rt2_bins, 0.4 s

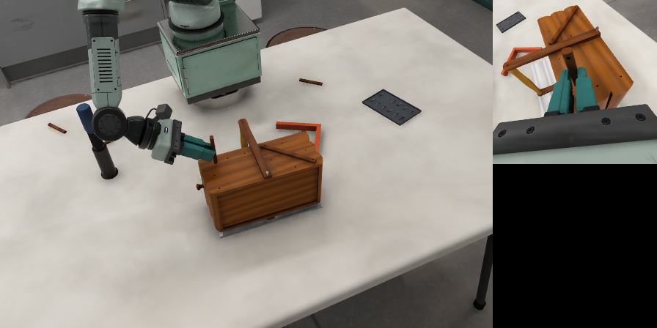R 473 -171 197, 29 82 -50, 94 -34 0, 11. Camera 1240 -337 920, -67 22 -70, 39 92 -8

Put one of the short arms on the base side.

0 128 128 125 128 128 128 255
